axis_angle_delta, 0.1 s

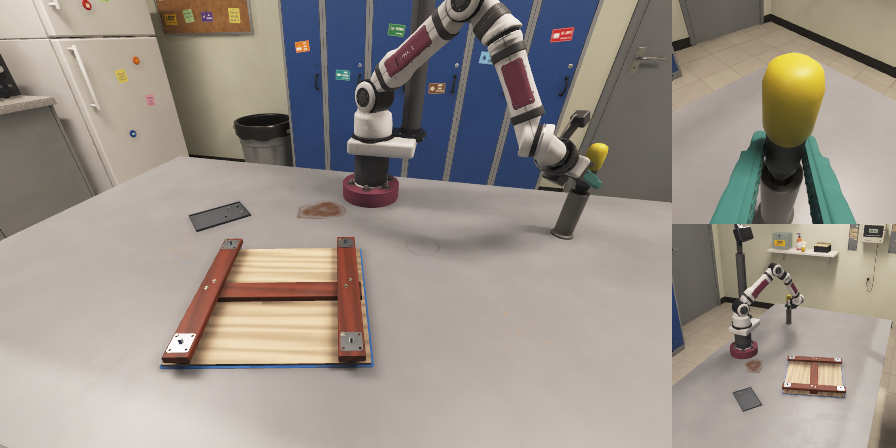R 92 502 142, -56 67 -48, 76 64 0, 29. Camera 867 158 434, -81 -26 -52, -29 96 -2

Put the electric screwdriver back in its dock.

position: 0.0 0.0 -0.7; rotation: -0.23 -0.65 -0.72 0.2; gripper: 0.0
